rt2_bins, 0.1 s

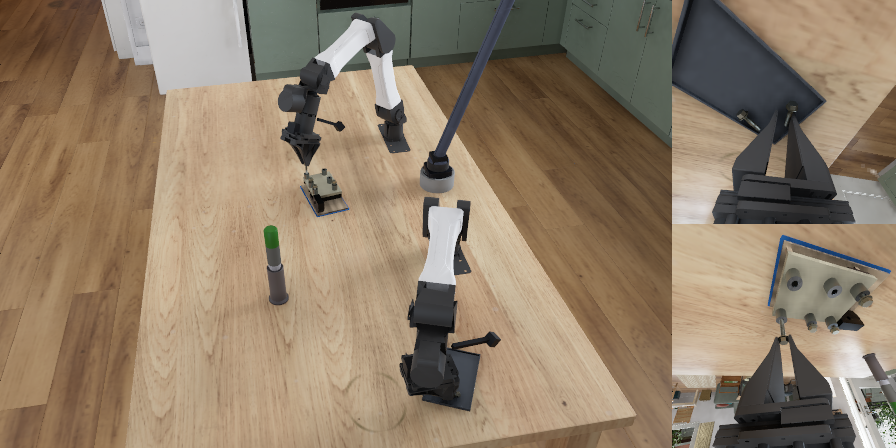R 376 -64 90, 32 26 -91, -59 81 2, 13. L 195 749 16, 0 -1 -100, -4 100 -1, 17. Camera 510 1535 1064, -11 -79 -60, -99 16 -4

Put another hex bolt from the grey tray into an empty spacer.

0 128 128 127 128 128 128 220 128 128 128 129 128 128 196
